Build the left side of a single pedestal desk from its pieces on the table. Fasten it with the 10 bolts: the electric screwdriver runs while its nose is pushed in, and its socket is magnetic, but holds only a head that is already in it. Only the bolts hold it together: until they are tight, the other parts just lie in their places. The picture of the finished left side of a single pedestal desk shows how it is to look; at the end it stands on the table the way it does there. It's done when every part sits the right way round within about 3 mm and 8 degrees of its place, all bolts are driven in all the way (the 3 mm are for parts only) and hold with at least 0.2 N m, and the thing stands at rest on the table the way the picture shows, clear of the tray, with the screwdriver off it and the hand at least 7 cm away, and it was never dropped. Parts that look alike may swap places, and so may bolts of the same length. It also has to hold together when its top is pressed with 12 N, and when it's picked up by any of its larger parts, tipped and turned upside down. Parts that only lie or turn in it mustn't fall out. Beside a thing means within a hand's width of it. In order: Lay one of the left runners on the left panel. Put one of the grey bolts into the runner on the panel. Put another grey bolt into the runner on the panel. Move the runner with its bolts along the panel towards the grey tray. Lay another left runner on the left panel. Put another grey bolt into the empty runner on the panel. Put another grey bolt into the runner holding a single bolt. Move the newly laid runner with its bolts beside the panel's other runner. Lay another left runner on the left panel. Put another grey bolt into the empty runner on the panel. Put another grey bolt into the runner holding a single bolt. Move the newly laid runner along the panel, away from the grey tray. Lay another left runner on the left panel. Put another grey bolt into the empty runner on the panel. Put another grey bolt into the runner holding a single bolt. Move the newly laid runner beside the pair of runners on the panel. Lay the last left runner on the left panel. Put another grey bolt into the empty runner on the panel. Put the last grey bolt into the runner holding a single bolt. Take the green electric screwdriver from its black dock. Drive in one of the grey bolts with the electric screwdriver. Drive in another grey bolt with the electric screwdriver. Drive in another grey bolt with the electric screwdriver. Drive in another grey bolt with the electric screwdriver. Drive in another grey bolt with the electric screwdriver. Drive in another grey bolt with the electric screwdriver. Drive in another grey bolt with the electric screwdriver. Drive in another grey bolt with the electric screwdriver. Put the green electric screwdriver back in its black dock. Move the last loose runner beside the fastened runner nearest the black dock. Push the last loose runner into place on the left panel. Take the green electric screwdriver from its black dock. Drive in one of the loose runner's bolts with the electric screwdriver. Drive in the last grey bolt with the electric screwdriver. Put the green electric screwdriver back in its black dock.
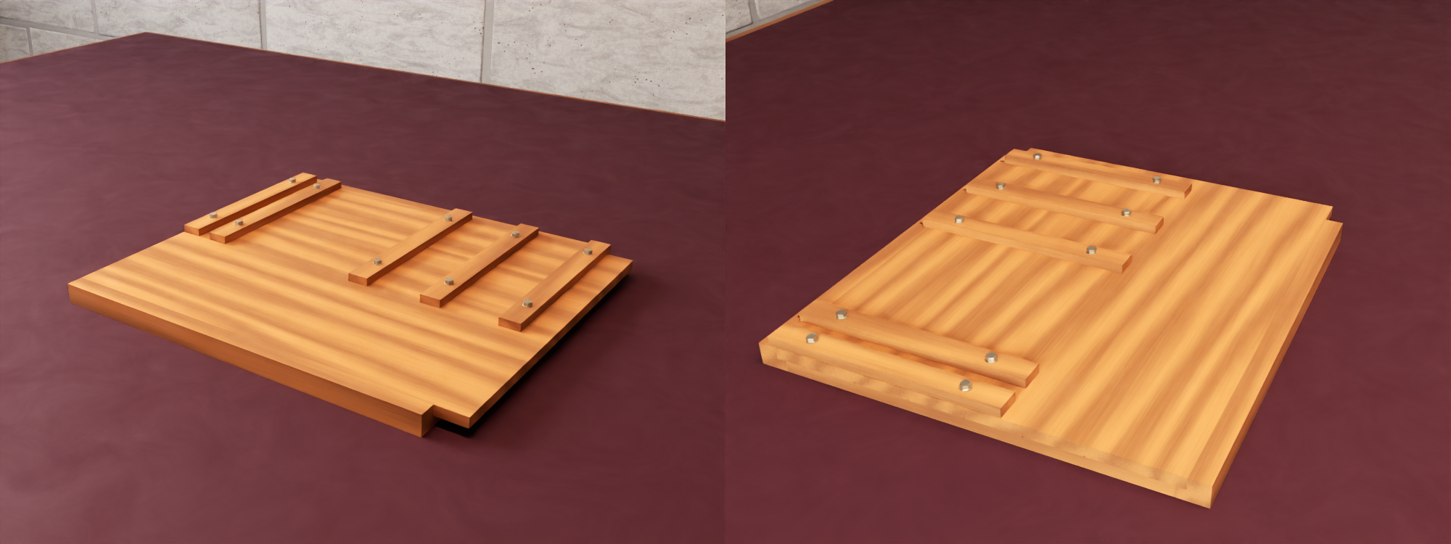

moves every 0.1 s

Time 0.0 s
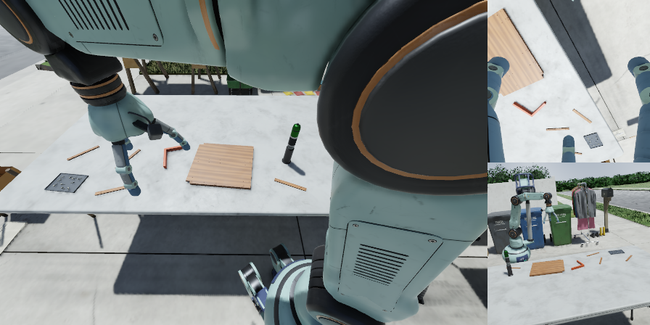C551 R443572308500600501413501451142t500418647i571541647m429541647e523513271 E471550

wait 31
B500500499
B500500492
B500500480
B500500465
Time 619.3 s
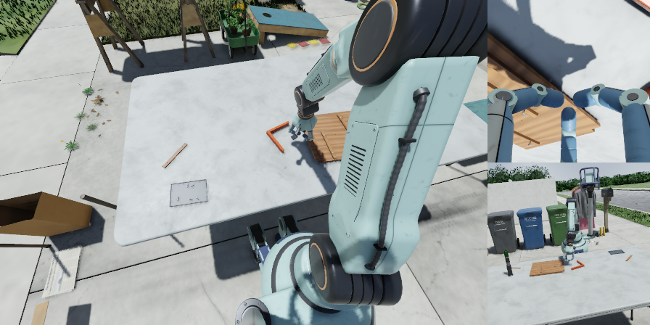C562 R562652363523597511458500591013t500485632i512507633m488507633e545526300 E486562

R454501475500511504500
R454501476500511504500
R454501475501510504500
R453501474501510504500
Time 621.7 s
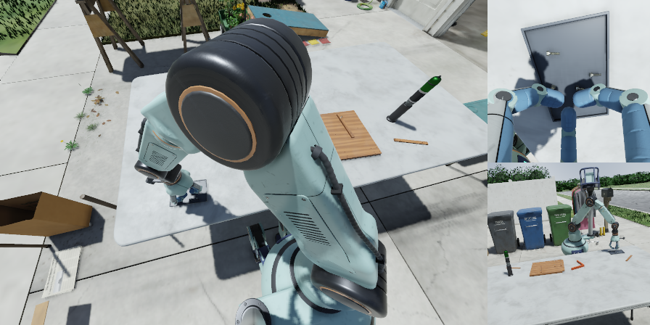C562 R441655295502600500554499584013t500485632i512507633m488507633e496529277 E486562

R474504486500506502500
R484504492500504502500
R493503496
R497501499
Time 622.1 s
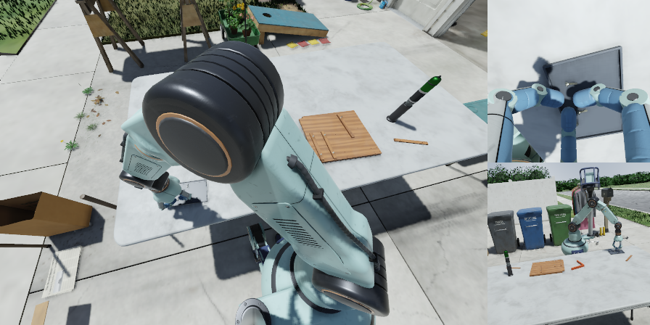C562 R433657291500600500559500581013t500485632i512507633m488507633e492532275 E486562

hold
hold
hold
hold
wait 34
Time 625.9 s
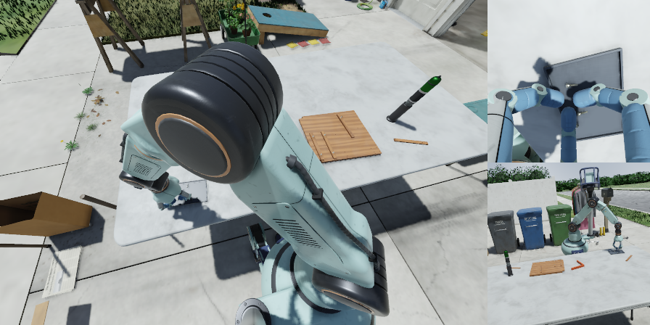C562 R432657291499600500559500581013t500485632i512507633m488507633e492532275 E486562

R499502500499499500500
R497506500499497500500
R496510500500495500500
R495513500500495500500
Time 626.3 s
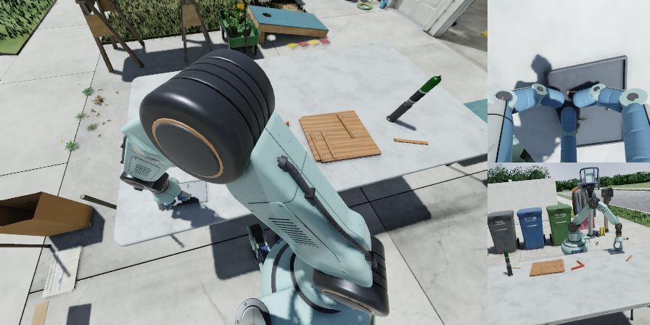C562 R431660291500600499554501584013t500485632i512507633m488507633e490534276 E486562

R496512500500497500500
R498508500
R500504500500499500500
hold
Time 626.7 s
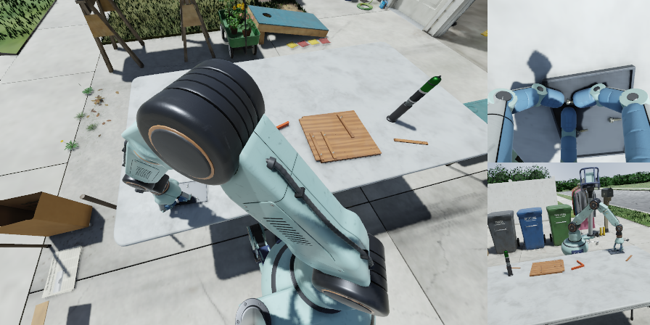C562 R430663291500600499552501585013t500485632i512507633m488507633e488536277 E486562

hold
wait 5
Rt500505500i496497500m504498500
hold
Rt500505500i495497500m505497500
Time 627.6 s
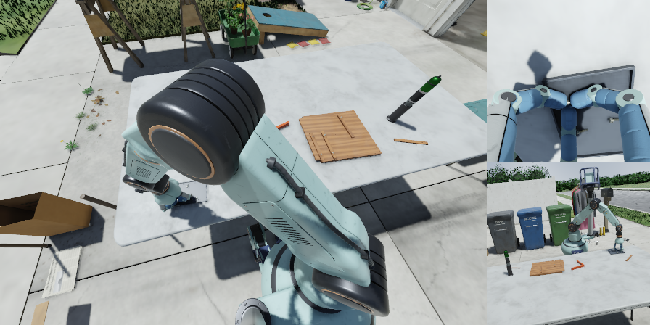C562 R430663291500600499552501585005t500490632i509505633m491505633e488536277 E486562

Rt500505500i495498500m505497500
Rt500504500i495498500m505497500
Rt500500499i498499499m502499499
Rt500502498i496497496m504498496
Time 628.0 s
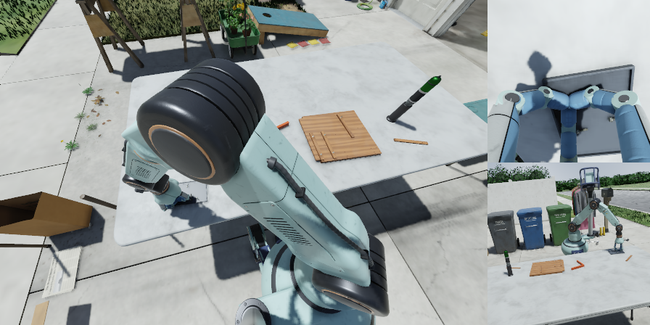C562 R430663291500600499552501585001t500492633i507504634m493504634e488536277 E486562

Ri495497495m505497495
R500501500t500503498
hold
hold
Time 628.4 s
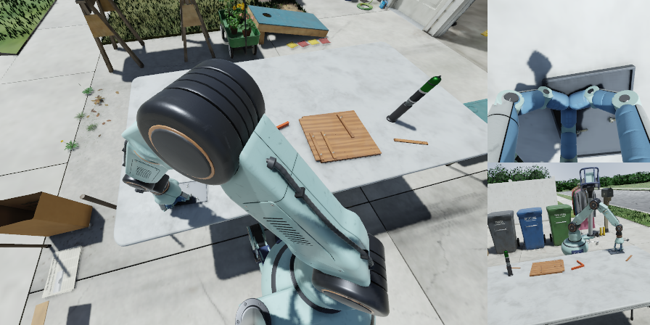C562 R430663291500600499552501585001t500492632i507504633m493504633e488536277 E486562

R500501500
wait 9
Ri496496496
hold
hold
hold
hold
R500501500
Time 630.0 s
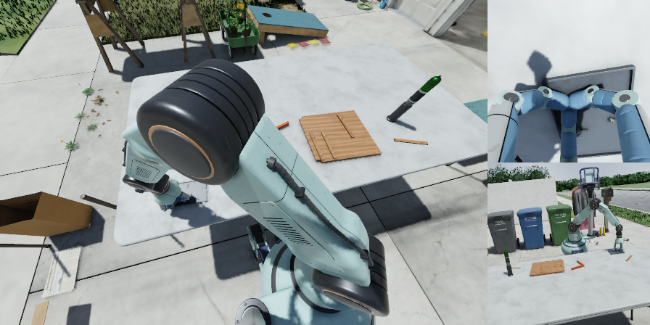C562 R430663291500600499552501585001t500492632i507504633m493504633e488536277 E486562

R500501502
R499501504t500502499i496497497m504498497
R499501504t500501500i498499499m502499499
Rt500499500i501500500m499500500
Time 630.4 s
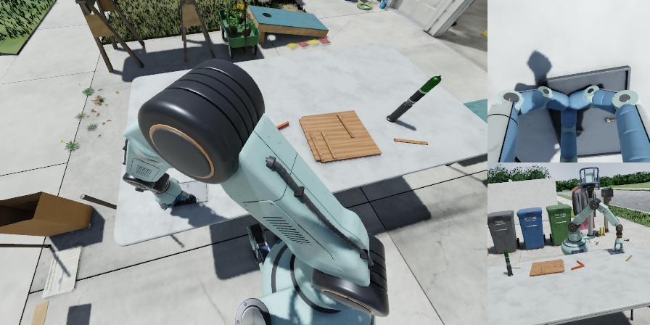C562 R430663292500600499552501585001t500491632i507504633m493504633e488537277 E486562

R500501501t500498500i502501500m498501500
Rt500498500
hold
Rt500499500i502502500m498502500
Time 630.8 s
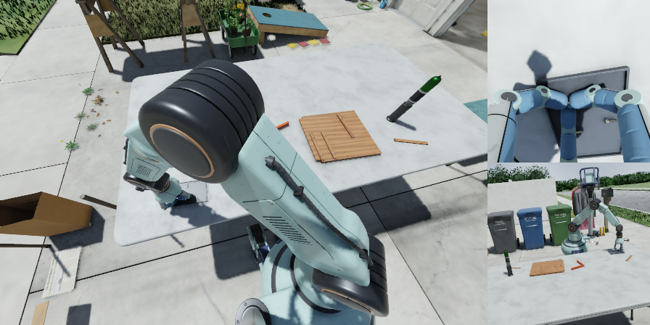C562 R430663292500600499552501585004t500489632i509505633m491505633e488537277 E486562

hold
Rm499501500
R500501500
R500502500t500499501
hold
Rt500499500
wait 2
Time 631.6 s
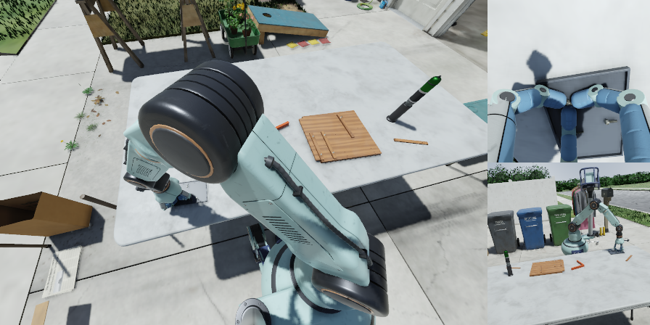C562 R430663292500600499552501585008t500488632i510506633m490506633e488537278 E486562

hold
Rm499500500
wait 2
Rt500505500i496497500m504498500
hold
Rt500505500i496497500m504498500
Rt500500499i499500499m501499499
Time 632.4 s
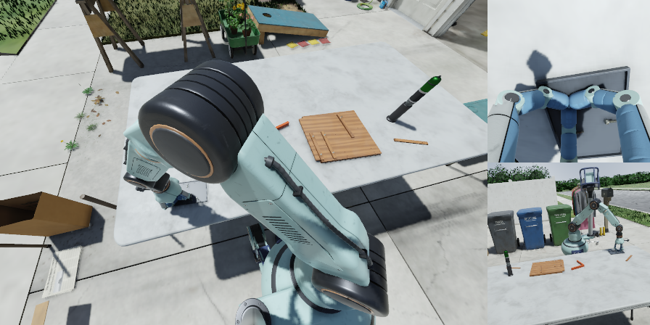C562 R430663292500600499552501585001t500492633i508504633m492505633e488537278 E486562

Rt500502498i497498497m503498497
Rt500504496i494497495m506496495
Rt500505496i493496495m506496495
R500501500t500505497i494497496
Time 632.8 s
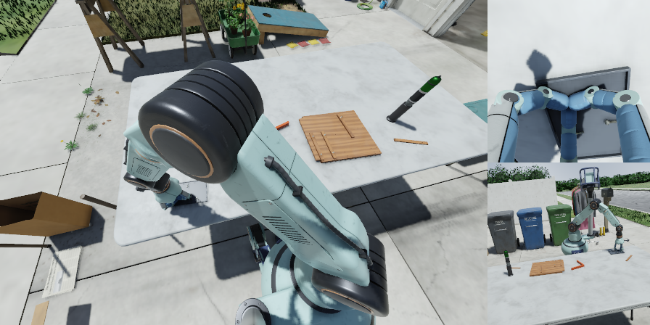C562 R430664292500600499552501585000t500492632i507504632m493504632e487537278 E486562

hold
R500501500
hold
R500502500
hold
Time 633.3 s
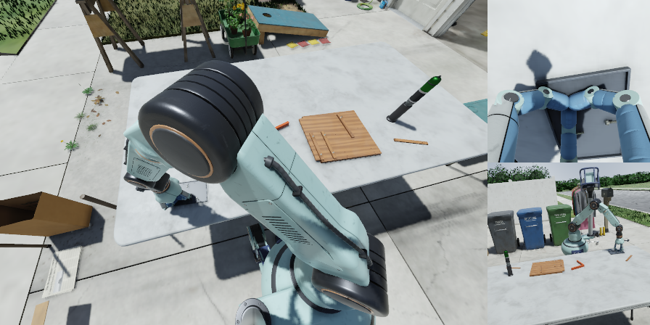C562 R430664292500600499552501585000t500492632i507504631m493504632e487537278 E486562

hold
hold
hold
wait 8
R500500500t500504498i495498497m505497497
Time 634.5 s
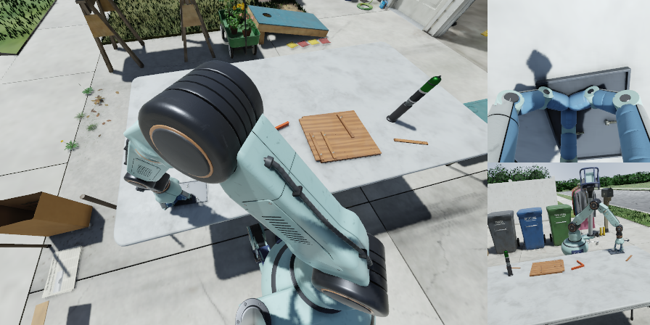C562 R430664292500600499552501585000t500492632i507504631m493504632e487537278 E486562

R500498500t500503498i496498498m504497498
R500492501500499500500
R502485504500497500500
R504484507500490500500i497498498m504498497
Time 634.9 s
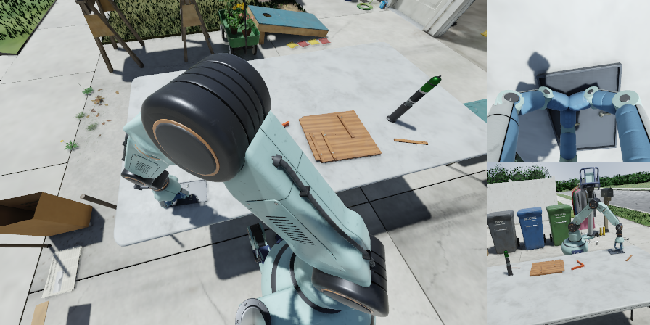C562 R431659294500600499549501587000t500492632i506504632m493503632e489535277 E486562

R505487510500480500500
R505492512500472500500
R505497512500467500500
R505500511501463500500t500502498i498499499
